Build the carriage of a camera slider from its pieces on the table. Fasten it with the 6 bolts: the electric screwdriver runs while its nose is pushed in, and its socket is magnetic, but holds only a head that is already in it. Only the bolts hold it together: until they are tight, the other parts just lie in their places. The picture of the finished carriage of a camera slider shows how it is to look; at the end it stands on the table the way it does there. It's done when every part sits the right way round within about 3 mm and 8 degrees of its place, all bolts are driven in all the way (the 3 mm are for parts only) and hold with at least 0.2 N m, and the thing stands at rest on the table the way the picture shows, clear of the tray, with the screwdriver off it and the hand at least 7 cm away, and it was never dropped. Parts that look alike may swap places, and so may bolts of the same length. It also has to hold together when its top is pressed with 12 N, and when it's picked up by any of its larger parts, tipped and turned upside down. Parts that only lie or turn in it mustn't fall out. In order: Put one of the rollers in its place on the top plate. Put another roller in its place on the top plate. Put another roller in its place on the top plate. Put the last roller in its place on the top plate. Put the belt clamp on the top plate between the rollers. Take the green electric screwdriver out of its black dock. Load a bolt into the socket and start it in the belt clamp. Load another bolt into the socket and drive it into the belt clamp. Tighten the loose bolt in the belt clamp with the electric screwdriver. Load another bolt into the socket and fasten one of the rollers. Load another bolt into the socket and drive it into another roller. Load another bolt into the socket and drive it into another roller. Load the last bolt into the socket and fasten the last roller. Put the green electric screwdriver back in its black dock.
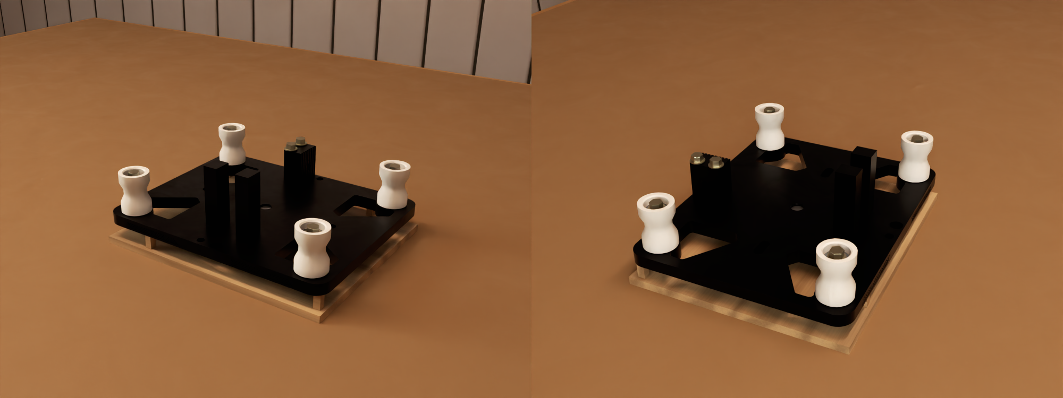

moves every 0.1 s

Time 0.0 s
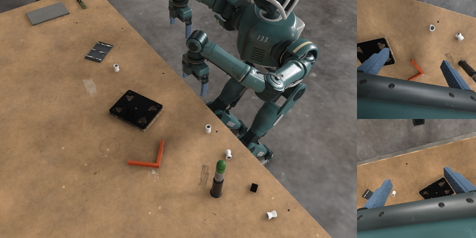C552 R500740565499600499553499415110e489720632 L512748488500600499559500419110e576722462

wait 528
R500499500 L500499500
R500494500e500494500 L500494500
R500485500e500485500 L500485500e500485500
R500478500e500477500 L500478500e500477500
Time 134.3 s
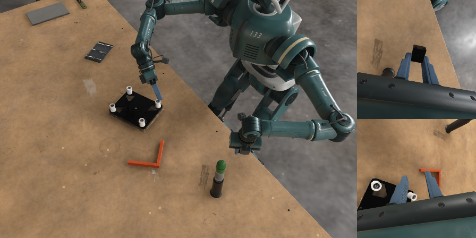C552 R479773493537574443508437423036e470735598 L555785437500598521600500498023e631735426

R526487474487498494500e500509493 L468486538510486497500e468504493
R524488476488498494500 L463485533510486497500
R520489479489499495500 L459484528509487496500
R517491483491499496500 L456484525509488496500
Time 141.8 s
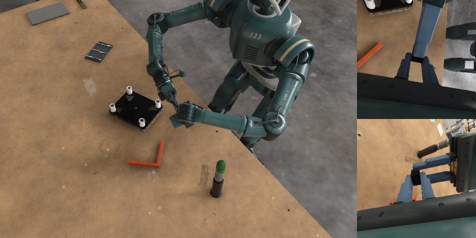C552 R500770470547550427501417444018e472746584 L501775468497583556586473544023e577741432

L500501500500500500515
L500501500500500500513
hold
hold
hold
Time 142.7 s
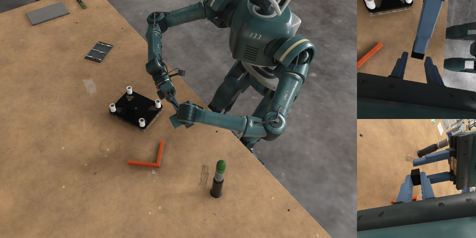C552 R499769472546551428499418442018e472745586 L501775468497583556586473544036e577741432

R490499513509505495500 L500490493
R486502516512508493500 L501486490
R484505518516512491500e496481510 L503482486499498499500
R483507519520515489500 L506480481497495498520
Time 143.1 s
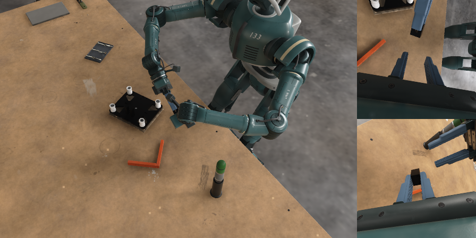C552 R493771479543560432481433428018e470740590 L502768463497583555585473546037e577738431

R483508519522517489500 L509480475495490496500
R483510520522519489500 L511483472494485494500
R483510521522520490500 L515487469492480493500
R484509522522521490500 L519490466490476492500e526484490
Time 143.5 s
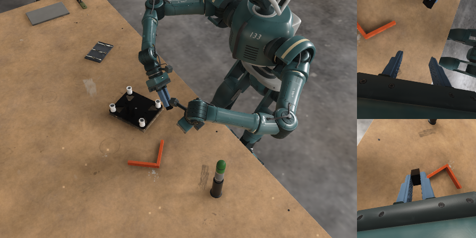C552 R485775487536574443451463421018e470731593 L507762450492589545568472568056e583732428

R483509521521522491500 L521492464489473492500
R482509521520522492500 L520491464490472493500
R482510521519523493500 L519491464490472495500
R481510522519524494500 L518490463490471496500
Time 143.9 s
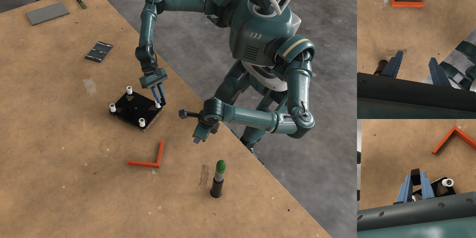C552 R477779496528585456423492436018e470725595 L516758434485595526531479593056e595726425

R481509521519525495500 L518490463491471497500
R481509521518526496500 L519491463491471498500
R482509520517526497500e502484499 L520491463492471500500
R482509520516526498500 L520489464492471501500
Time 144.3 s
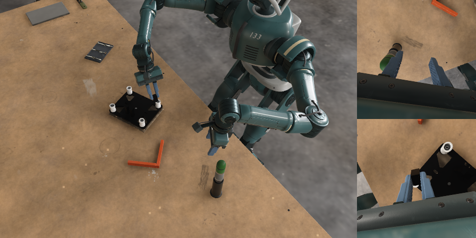C552 R468783505519594470405510470018e470719595 L524754418479598507488491599056e605724424

R482508520516527499500 L518491467493473502500
R482508520515528500500 L515494471494476502500
R481508520514528501500 L512498476495481502500
R481509521513528502500 L509501482496487502500
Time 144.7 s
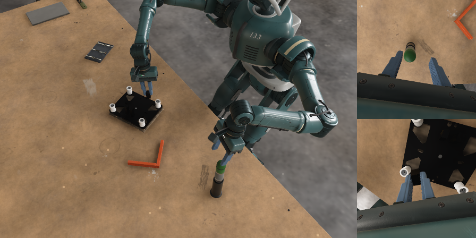C552 R460787514510598485402511513018e471715594 L530751406476597491457498590056e612723424

R482508521512527503500 L505503490498493501500
R484508520511525503500 L502504496499497500500
R487510516509521503500e502494494 L501502498500499500500
R490513513507517503500 L500501499e501497500
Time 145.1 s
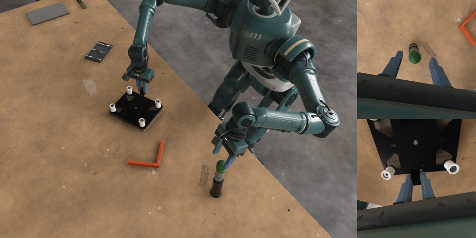C552 R454791522502600498412503547018e471712593 L531753404476596489453498588056e614724424

R494515508505511502500
R497516504502506501500
R499516502501502501500
R500513501
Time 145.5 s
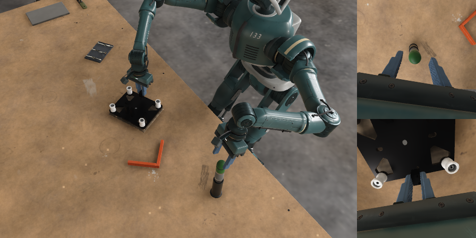C552 R452798524500600502416499554018e471713591 L531753404476596489453498588056e614723424

R500509500
R500506500
hold
hold
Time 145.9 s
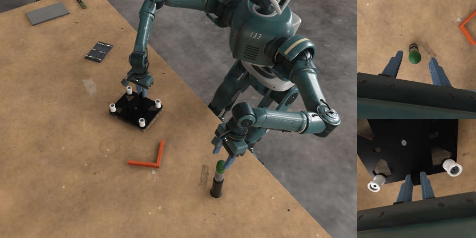C552 R452800524500600502416499554018e471714590 L531753404476596489453498588056e614723424

R500500500
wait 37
R500501500
R500503500
R500503500
R499502500
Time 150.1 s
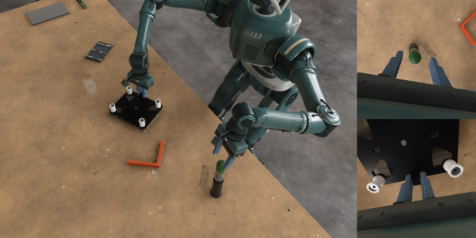C552 R452801524500600502416499554018e471715590 L531753404476596489453498588056e614723424

R499502500
R500503500
hold
hold
hold
hold
hold
hold
hold
hold
hold
hold
hold
R500501500
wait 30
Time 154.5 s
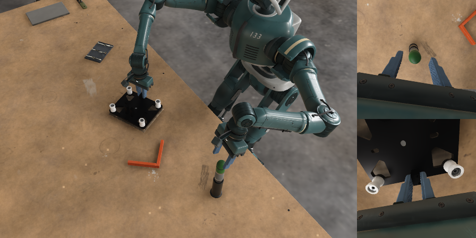C552 R452802524500600502416499554018e471715590 L531753404476596489453498588056e614723424

R500501500500500500515
R500501500500500500512 L500502500
L500506500
L500512500
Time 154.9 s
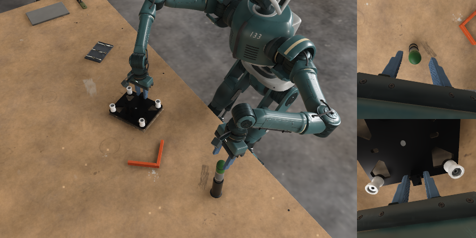C552 R452802524500600502416499554030e471716590 L531754404476596489453498588056e615723424

L500518500
R500498500 L500524499
R500495500 L500530499
R500489499 L500533500
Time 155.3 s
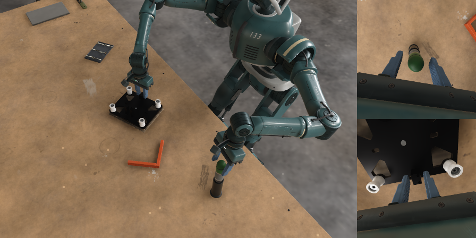C552 R452800524500600502416499554030e471715590 L531765404476596489453498588056e616726424

R500482499 L501532500
R500476503 L501526500
R500473508 L500519501
R499474516 L499512501
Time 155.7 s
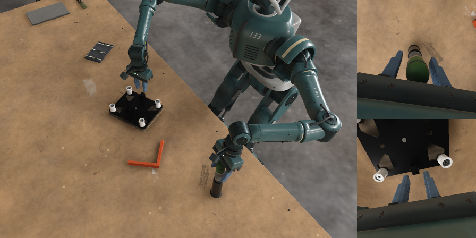C552 R452790526500600501416499554030e471711593 L531776404476596489453498588056e618730424

R499477525 L499506500500500500460
R499483535 L500503500500500500460
R498489544 L500501500500500500460
R498492548e508505549 L500500500500500500460
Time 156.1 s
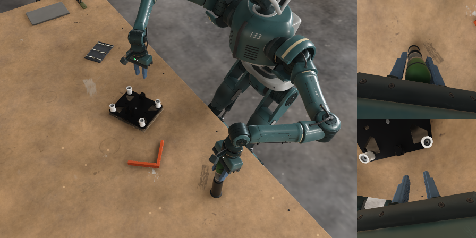C552 R451783542500600501416499554030e473707609 L531777404476596489453498588034e618730424

R498493549 L500499500500500500462
R498494545
R498494537
R499496527 L500497501
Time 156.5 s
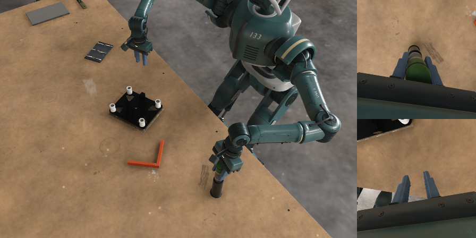C552 R451781559500600501416500554030e478710627 L531777404476596489453498588033e618731424

R500498518 L500494501
R500499510 L500486501
L499478500
L499471500
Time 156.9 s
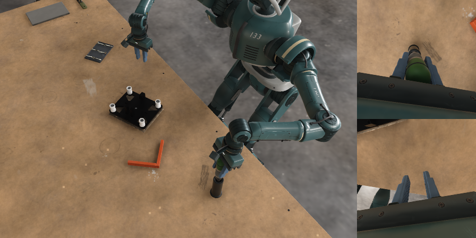C552 R451780563500600502416499554030e480712632 L531770404476596489453498588033e617729424

L499464500e496487500
Re500502500 L500460500
L500460499e494486500
Re500502501 L500465500
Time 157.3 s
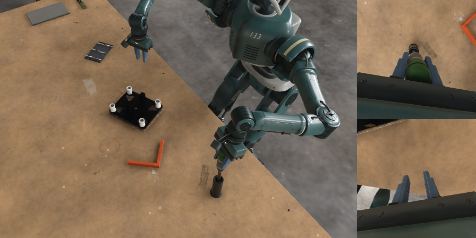C552 R451780563500600502416499554030e480711632 L531754403476596489453498588033e615725423

R500499500 L500469501
L500479501
L499484500e498491501
L500492500
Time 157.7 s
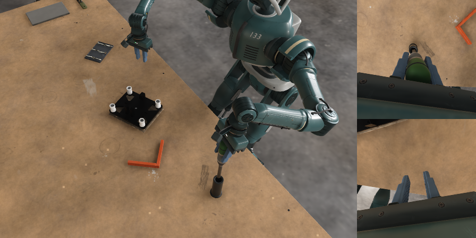C552 R451780563500600502416499554030e480712632 L531746404476596489453498588033e612721424

hold
hold
hold
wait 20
B500498500
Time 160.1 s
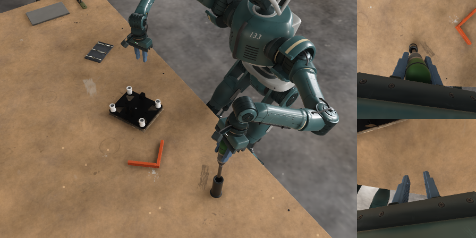C552 R451780563500600502416499554030e480712632 L531746404476596489453498588033e612720424

B500495500
B500492500
B500488500
B500485500
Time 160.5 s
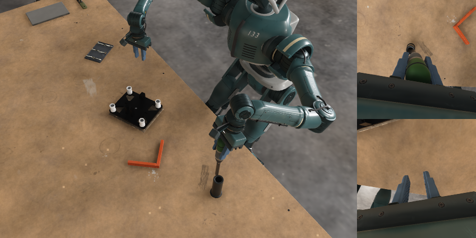C552 R448780566500600502416499554030e478712634 L529746407476596490453498588033e610720426

B500481500
B500478500
B500475500
B500473500
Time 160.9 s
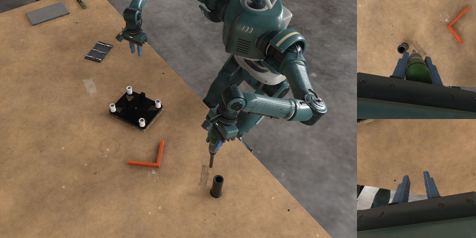C552 R443780574500600502416499554030e473712642 L523746415476596489453498588033e605720434

B500470500
B500468500
B500465500
B500464500
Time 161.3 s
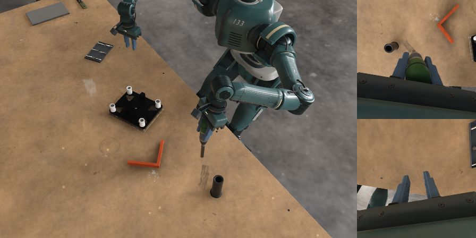C552 R435780586500600502416499554030e466712653 L515746427476596489453498588033e598720445

B500463500
B500462500
B500461500
B500460500
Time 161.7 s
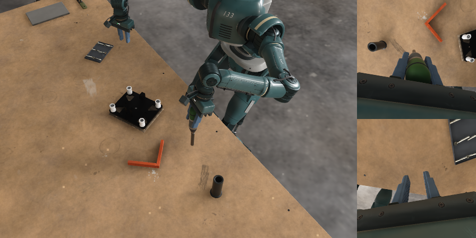C552 R426780600500600502416499554030e456712667 L506746441476596489453498588033e589720459

B500460499
B500461499
B500462500
B500463500
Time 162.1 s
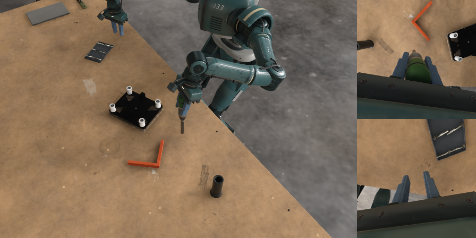C552 R417780614500600502416499554030e447712681 L497746455476596489453498588033e579720473

B500464500
B500465500
B500467500
B500469500
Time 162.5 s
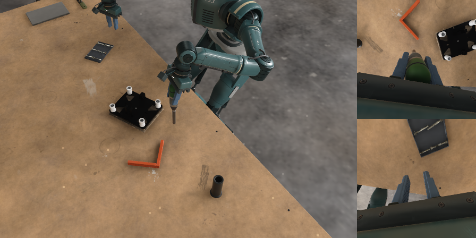C552 R409780627500600502416499554030e439712694 L488746467476596489453498588033e571720486

B500472500
B500475500
B500478500
B500481500
